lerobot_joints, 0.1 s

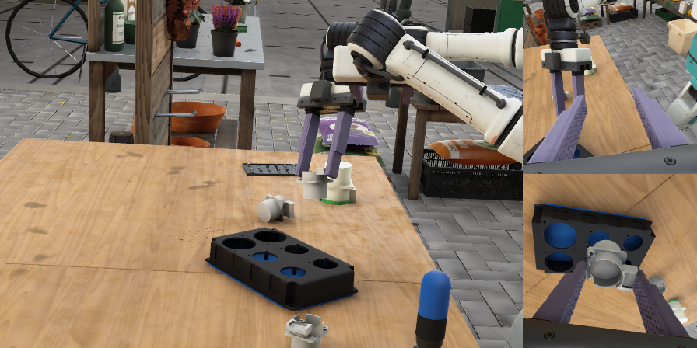R joints 84 28 -80 89 89 -68 19, 544 -1 944, 18 47 -87, -67 70 24, 61. L joints 71 48 -46 81 134 -93 122, 462 144 1116, -21 -88 -44, -98 20 6, 63. Torso joints 335. Base. Camera 690 1506 1363, -3 -96 -27, -100 1 6
{"right_j1.pos": 83.8, "right_j2.pos": 27.9, "right_j3.pos": -79.7, "right_j4.pos": 88.8, "right_j5.pos": 89.2, "right_j6.pos": -67.8, "right_j7.pos": 19.2, "right_grip.pos": 48, "left_j1.pos": 71.2, "left_j2.pos": 48.3, "left_j3.pos": -46.4, "left_j4.pos": 81.4, "left_j5.pos": 133.8, "left_j6.pos": -92.7, "left_j7.pos": 121.7, "left_grip.pos": 50, "t1.pos": 334.9, "forward.pos": 0.0, "left.pos": 0.0, "turn_left.pos": 0.0}

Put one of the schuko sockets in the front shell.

{"right_j1.pos": 83.2, "right_j2.pos": 19.7, "right_j3.pos": -83.1, "right_j4.pos": 80.4, "right_j5.pos": 84.6, "right_j6.pos": -67.9, "right_j7.pos": 22.3, "right_grip.pos": 40, "left_j1.pos": 75.7, "left_j2.pos": 51.2, "left_j3.pos": -46.4, "left_j4.pos": 78.8, "left_j5.pos": 129.2, "left_j6.pos": -100.3, "left_j7.pos": 118.0, "left_grip.pos": 50, "t1.pos": 335.0, "forward.pos": 0.0, "left.pos": 0.0, "turn_left.pos": 0.0}
